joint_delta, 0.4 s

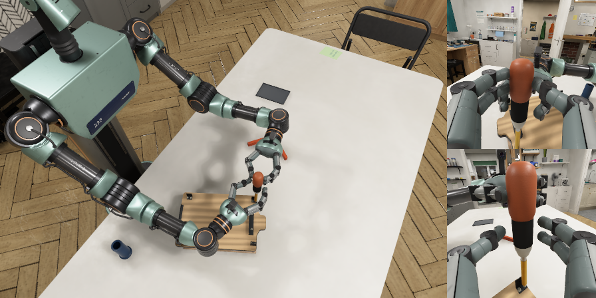R joints 40 -4 52 87 -77 2, 664 27 217, 19 98 0, 98 -19 0, 44, tips 0 -31 145, 12 30 147, -12 30 146. L joints 43 4 56 92 -83 10, 666 43 266, 16 -99 0, -99 -16 2, 26, tips 0 21 144, 12 -22 146, -12 -22 146. Torso joints 671. Base. Camera 831 -374 1088, -32 46 -83, 86 51 -5

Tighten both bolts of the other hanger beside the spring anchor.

R499501502501499501501t500500499i500500500m500499500 L498500505499501502485t500470485i500525489m500524491 B500500500
